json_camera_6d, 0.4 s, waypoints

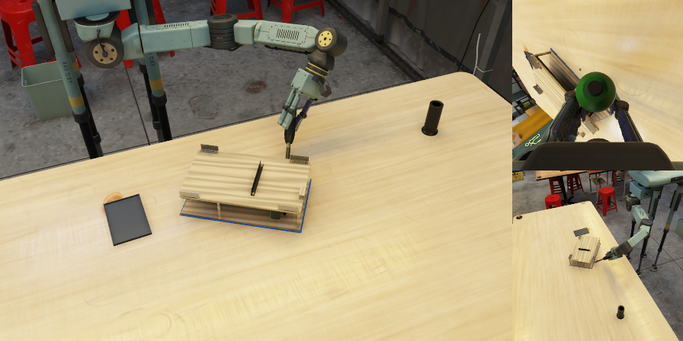R 98 -135 1410, -43 87 26, 78 21 59, 30. Base. Camera 1713, -3 -73 -68
{"arm": {"position": [0.098, -0.135, 1.410], "rotation": [-0.459, -0.455, 0.763, 0.777, 0.211, 0.593], "gripper": 0.030}, "base": [0.000, 0.000, 0.000]}

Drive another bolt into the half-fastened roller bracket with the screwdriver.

{"arm": {"position": [0.095, -0.133, 1.413], "rotation": [-0.318, -0.394, 0.862, 0.890, 0.191, 0.415], "gripper": 0.001}, "base": [0.000, 0.000, 0.000]}
